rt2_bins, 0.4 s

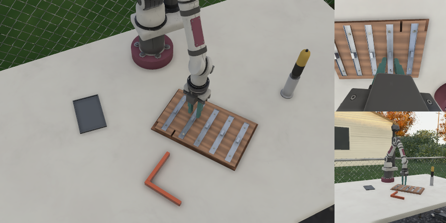R 358 7 51, 0 0 -100, -88 -48 0, 22. Camera 942 -368 1071, -51 23 -83, 42 91 0

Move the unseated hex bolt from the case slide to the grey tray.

0 106 155 128 129 127 53 186
